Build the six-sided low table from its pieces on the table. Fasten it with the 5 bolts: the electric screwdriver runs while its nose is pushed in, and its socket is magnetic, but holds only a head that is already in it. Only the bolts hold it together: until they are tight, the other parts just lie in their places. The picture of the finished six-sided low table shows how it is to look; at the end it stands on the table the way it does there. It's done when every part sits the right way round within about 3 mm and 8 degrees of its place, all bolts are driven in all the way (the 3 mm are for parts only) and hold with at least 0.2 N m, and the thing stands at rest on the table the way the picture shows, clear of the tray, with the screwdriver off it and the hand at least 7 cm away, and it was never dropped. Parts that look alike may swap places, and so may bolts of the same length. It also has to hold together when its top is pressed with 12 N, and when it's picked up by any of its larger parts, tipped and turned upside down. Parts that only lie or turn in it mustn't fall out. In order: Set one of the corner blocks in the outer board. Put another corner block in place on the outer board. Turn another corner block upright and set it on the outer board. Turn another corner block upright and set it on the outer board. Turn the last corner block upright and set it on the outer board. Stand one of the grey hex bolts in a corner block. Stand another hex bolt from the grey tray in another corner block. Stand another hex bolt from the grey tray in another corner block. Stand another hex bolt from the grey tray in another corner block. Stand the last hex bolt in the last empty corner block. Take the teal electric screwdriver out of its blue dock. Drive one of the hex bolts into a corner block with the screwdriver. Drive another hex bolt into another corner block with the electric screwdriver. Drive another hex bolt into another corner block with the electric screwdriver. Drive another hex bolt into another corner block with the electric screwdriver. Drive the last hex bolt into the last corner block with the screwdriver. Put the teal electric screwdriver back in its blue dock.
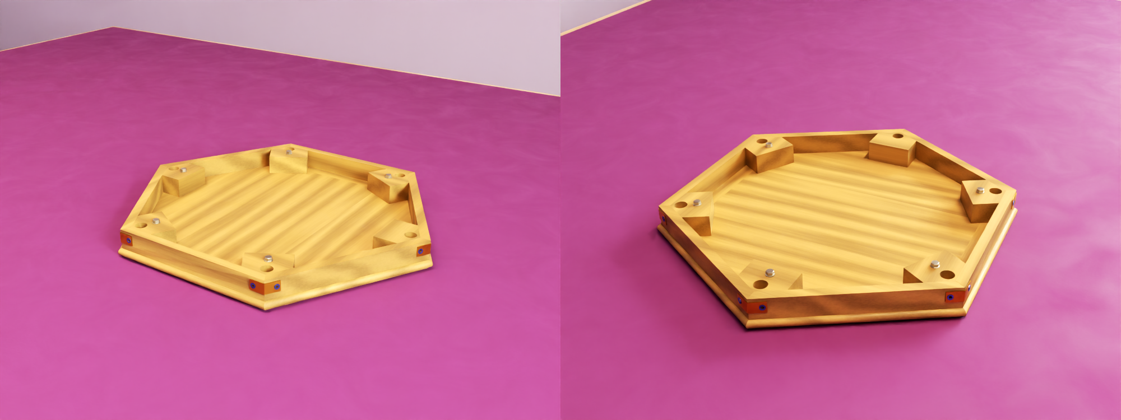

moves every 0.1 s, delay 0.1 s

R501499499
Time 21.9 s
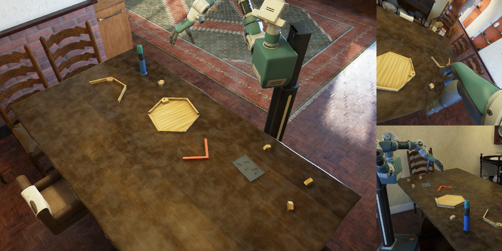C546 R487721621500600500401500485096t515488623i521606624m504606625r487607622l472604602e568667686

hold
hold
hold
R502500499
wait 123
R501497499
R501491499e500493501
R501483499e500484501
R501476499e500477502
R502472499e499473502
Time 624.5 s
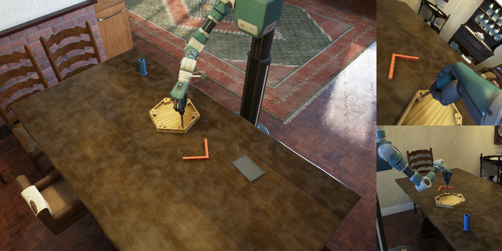C546 R484768538503600491446494416024t517527624i524564625m506568624r490543556l478542551e504743643

Rt499528490
hold
hold
Re547524484
hold
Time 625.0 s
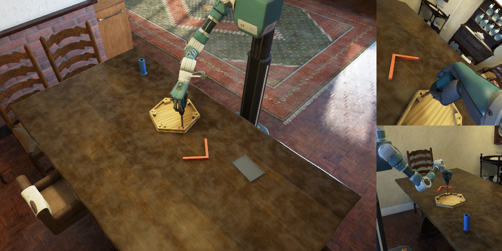C546 R484768538503600491446494416024t517527624i524564625m506568624r490543556l478542551e504743643

hold
hold
R499504503
R500500502e495498502
R504499505498500502500e492501512
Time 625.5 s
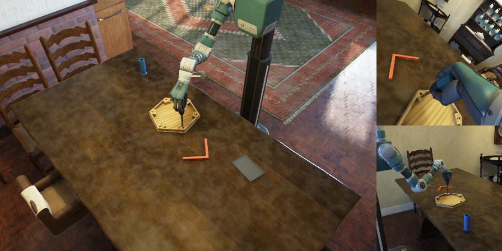C546 R484768538503600491446494416024t516527624i524564625m506568624r490543556l478542551e515749639

R508502512493500505500t499528490e493506528
R512504518489500507500
R514505521487500508500e509516542
R515507521487500509500
R515509521487500509500
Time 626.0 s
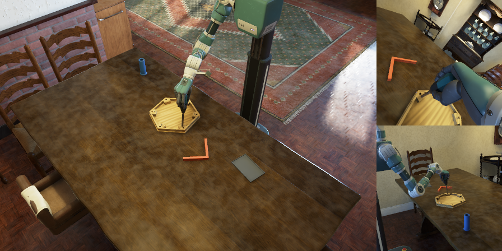C546 R489768546491596472448472419024t515527624i524564625m506568624r490543556l478542551e517755657

R513509518488500507500
R510508514491500506500
R506505508495500504500
R503502504
R501499502
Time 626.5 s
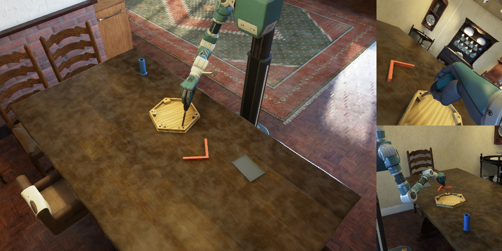C546 R493770551482590459452456424024t515526624i524563625m506568624r490543556l478542551e524759669

R502497502500500500500
R502495502t501529489
R503493503i498491497
R503493502
hold
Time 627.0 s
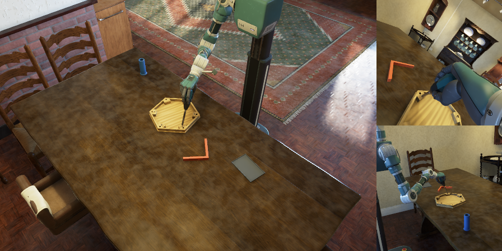C546 R493768553483590459452456424025t515526624i524563625m506568624r490543556l478542551e524759670

hold
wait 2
Rm500482493
hold
hold
Rt502529489
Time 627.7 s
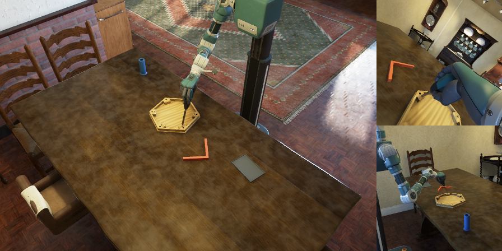C546 R493768552483590459452456424025t514526624i524563625m507568625r490543556l478542551e524759670

hold
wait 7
Rt503529489
hold
hold
hold
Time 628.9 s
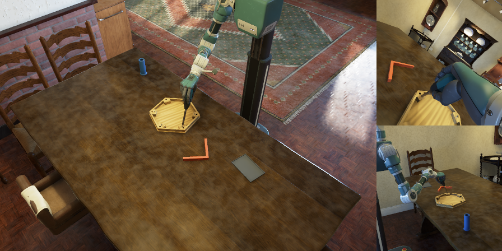C546 R493768552483590459452456424025t515526624i524564625m507568625r490543556l478542551e524759670

Ri498490497
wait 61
R501497500
R501487501
R501474501
R501467504500499500500
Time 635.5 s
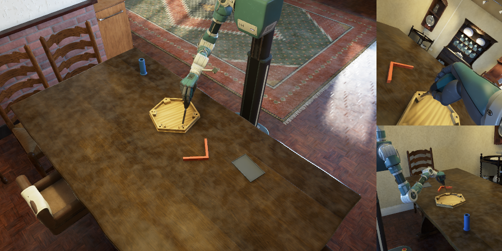C546 R493763553482590459452456424025t516526624i524564625m507568625r490543556l478542551e522758669

R500466507501496500500
R498467510502493500500
R497468511503489499500
R497465514504485498500
R496459517504482498500
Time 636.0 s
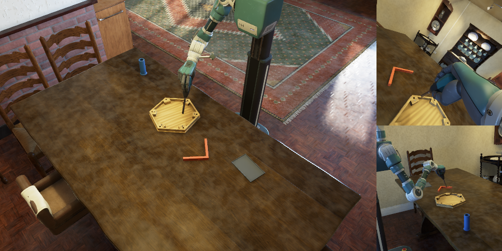C546 R492746558490591461463460416025t516526624i524564625m507568625r490543556l478542551e508751671

R495460521504481498500
R495465524505481499500
R496475523505481499500
R497483519504481499500
R497489516504481499500
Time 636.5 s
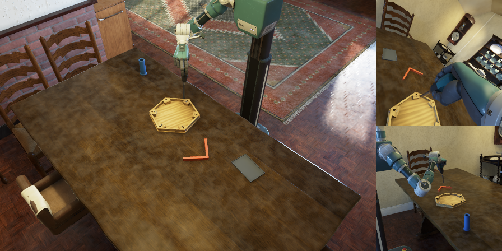C546 R490731569504594467494468406025t516526624i524564625m507568625r490543556l478542551e491735678

R497492516505481500500
R496494518505481500500
R496496519505481500500
R497497519505481501500
R498498519505481502500
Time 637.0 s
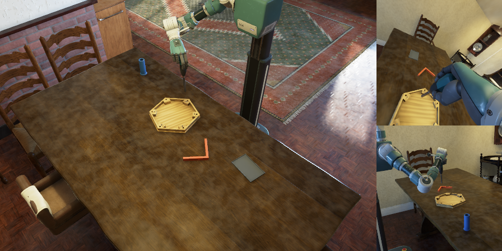C546 R488729579513597479527476407025t516526624i524564625m507568625r490543556l478542551e485727681

R498498517505482502500
R498499516505482502500t501529489i499490497
R497499517504481502500
R497499519504481502500
R497499521504481503500i498491497
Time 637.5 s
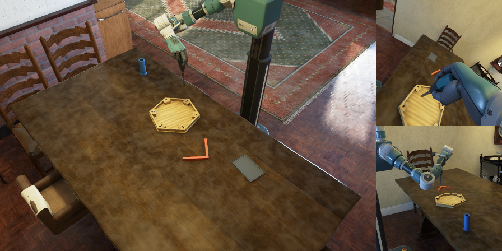C546 R486729589515599492558485420024t516527624i524564625m507568625r490543556l478542551e481722680

R497499522504481504500
R497499521504482503500
R498499519503483503500
R499499515503486503500e495490502
R500499511502489503500e494486505
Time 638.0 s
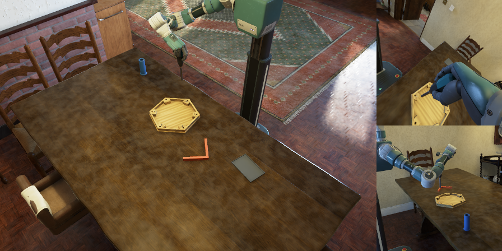C546 R484730600510599502581493441025t516527624i524564625m507568625r490543556l478542551e479718680

R500498507501493502500
R501499503
R502499500
hold
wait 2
Rt502529489m498481492 B500498500
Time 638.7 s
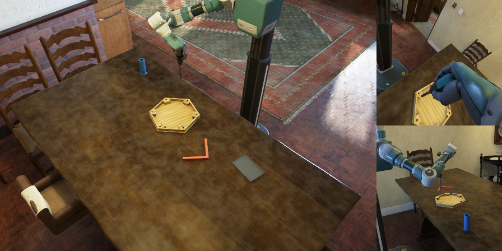C546 R483730602508600503584495447024t516527624i524564625m507568625r490543556l478542551e478716681

B500493500
Rm499481492 B500487500
B500481500
B500475500
B500470500
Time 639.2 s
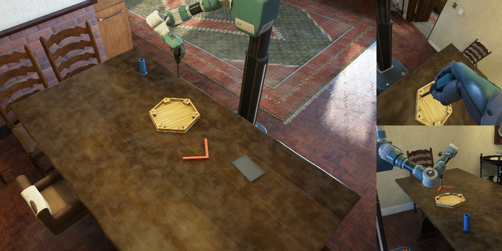C546 R478730607508600503584495447024t516527624i524564625m506568625r490543556l478542551e473716686

Rt501528489 B500465500
B499461500
B499457500
B500454500
B500451500
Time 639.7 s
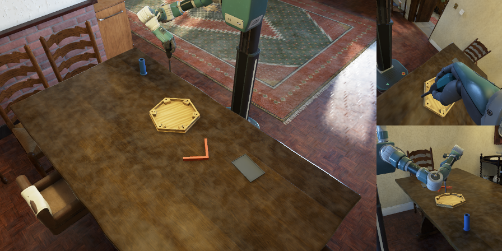C546 R464730623508600503584495446024t516527624i524564625m506568625r490543556l478542551e459716702

B500449500
B500448500
B500447500
Rt500528490 B499447500
B499447500
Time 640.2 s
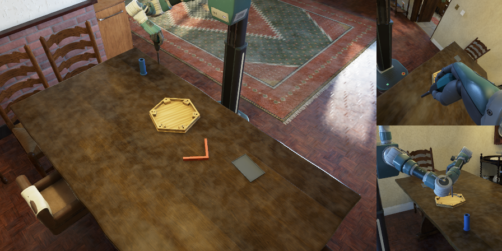C546 R446730644508600503584495447024t516527624i524564625m506568625r490543556l478542551e441716723

B500448500
B500450500
B500453500
B500456500
B500460500
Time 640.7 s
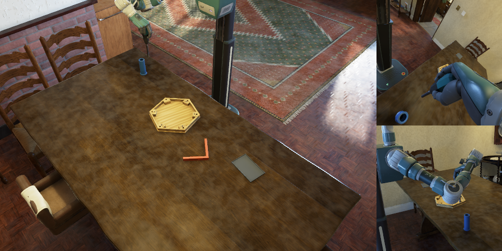C546 R428730663508600503584495446024t515527624i524564625m506568625r490543556l478542551e423716742

B499464500
B499469500
B500474500
B500480500
B500485500
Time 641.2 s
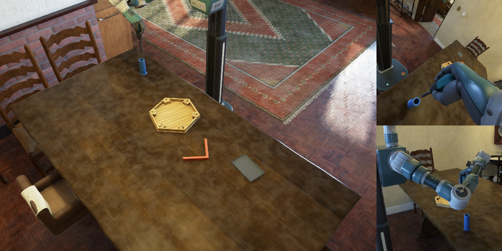C546 R418730674508600503584495446024t515527624i524564625m506568625r490543556l478542551e414716752

B500491500
hold
hold
hold
hold
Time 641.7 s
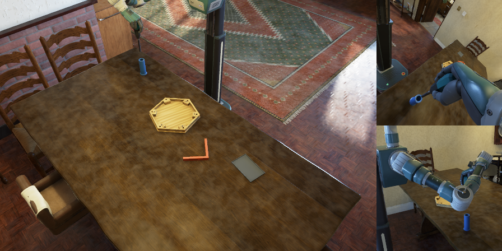C546 R417730676508600503584495447024t515527624i524564625m506568625r490543556l478542551e411716755

hold
hold
hold
hold
hold
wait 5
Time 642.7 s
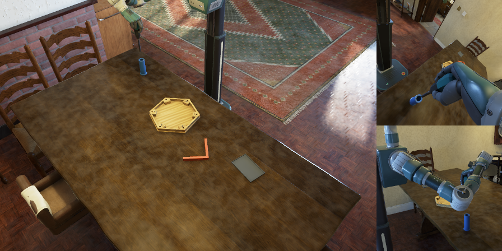C546 R416730676508600503584495446024t515527624i524564625m506568625r490543556l478542551e411716755

R501502500
R501509499
R500515499
R500516498
R500513498500501500500
hold
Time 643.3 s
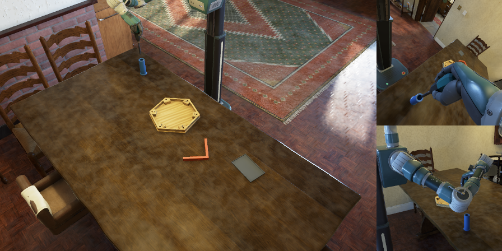C546 R416736676508600503584495446024t515527624i524564625m506568625r490543556l478542551e413718756

R502500500
hold
hold
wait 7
R502501500
R503511500i498490497
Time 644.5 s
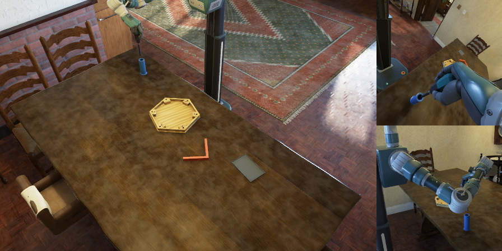C546 R416738676508600503584495446024t515527624i524564625m506568625r490543556l478542551e413719756

R503521500
R503528500
R502531500
R502531500500500500500
R501528500
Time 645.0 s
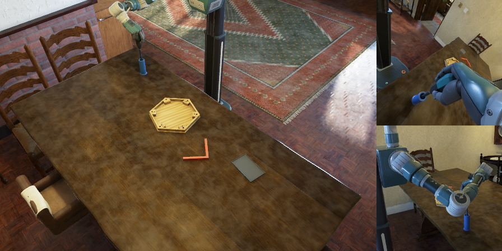C546 R416751676509600503584494446024t515527624i523564625m506568625r490543556l478542551e416724758

R501525500
R502522500
R502520501
R502518500
R502515500
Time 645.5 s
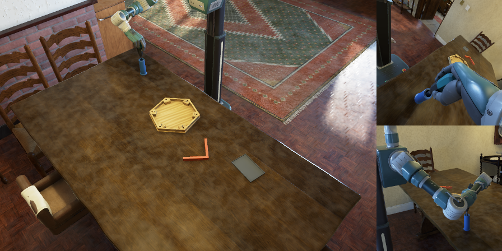C546 R416764676509600503584494446024t515527624i523564625m506568625r490543556l478542551e419728759

R502512500
hold
hold
hold
hold
